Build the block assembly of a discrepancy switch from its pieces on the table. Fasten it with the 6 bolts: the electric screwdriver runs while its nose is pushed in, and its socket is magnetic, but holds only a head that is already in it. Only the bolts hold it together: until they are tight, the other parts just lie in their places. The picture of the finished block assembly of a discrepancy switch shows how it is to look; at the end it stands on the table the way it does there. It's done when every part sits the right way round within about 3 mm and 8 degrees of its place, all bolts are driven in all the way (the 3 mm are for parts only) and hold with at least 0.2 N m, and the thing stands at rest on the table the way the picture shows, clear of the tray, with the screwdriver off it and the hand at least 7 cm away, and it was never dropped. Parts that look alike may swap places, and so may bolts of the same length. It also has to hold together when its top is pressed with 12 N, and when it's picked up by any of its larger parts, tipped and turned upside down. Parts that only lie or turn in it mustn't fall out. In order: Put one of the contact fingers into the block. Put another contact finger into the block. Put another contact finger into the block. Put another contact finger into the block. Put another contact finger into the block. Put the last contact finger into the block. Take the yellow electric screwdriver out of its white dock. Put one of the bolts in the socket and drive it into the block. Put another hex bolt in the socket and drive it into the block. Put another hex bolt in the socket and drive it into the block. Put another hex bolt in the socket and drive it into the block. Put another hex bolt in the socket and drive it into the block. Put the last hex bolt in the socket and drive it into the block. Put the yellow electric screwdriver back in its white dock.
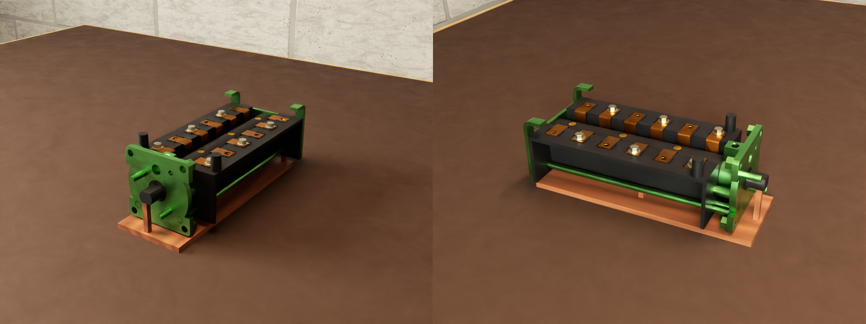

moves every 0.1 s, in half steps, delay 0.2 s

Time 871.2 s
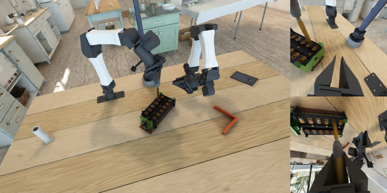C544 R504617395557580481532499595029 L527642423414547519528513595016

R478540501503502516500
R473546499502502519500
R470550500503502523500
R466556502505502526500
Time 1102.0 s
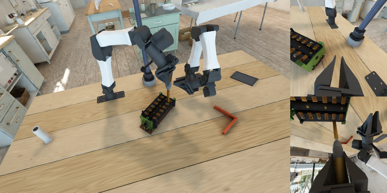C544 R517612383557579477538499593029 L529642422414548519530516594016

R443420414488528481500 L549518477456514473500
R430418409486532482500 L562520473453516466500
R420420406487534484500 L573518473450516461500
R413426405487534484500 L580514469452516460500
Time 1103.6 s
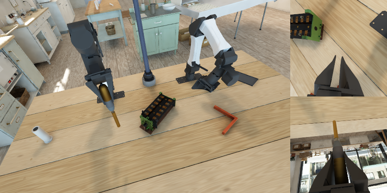C544 R451588335525571434593502537029 L557648412451587494563541566016

R367470464488538498500
R365474471490538498500
R365476476489538500500
R364478483489538500500
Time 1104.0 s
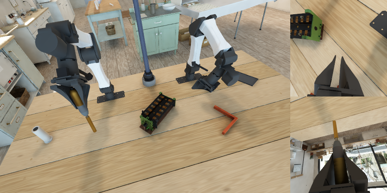C544 R429587330508571430599502514029 L557648412451587494563541566016

R366480488489538500500
R362482495492538501500
R360486500492538501500
R361488506494536501500
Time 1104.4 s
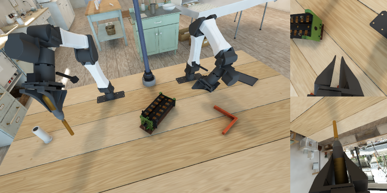C544 R406588329492572431600503491029 L557648412451587494563541566016

R361490512494536502500
R364492518494536502500
R365496522494536502500
R368498527494536502500
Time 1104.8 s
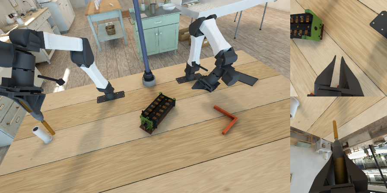C544 R383590332477574436595503469029 L557648412451587494563541566016

R370502533495534504500
R373506538497534503500
R376508541497534503500
R383510542497532503500
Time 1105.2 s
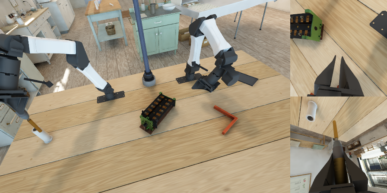C544 R361594339466576445587503450029 L557648412451587494563541566016

R394512542495528504500
R417508534493522505500
R442504521492516506500
R465500511
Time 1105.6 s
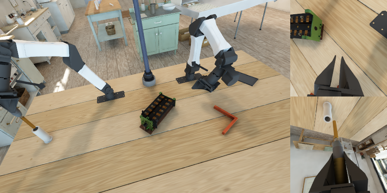C544 R345599347458578453577503436029 L557648412451587494563541566016

R479490502492504508500
hold
hold
hold
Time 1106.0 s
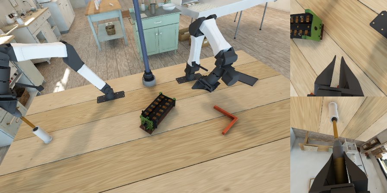C544 R341604349458579456575503434029 L557648412451587494563541566016

R493468494
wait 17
R494470496
R492472497
R493482494
R492496492
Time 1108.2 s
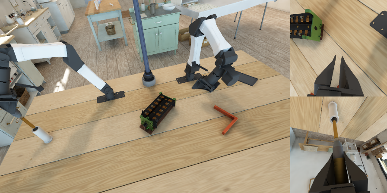C544 R341604349457579456575503434029 L557648412451587494563541566016

R492512492
R491526493
R491540493
R487550495
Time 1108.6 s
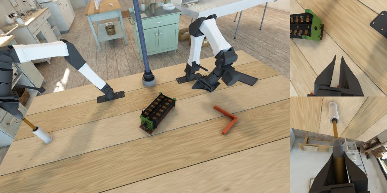C544 R341608349457579456575503434029 L557648412451587494563541566016

R490556491
R491556489
R491546489
R490532491
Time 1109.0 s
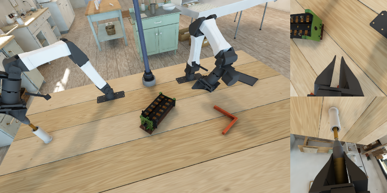C544 R341621349457579456575503434029 L557648412451587494563541566016

R490514491
R488504492
R489494490
R490486487
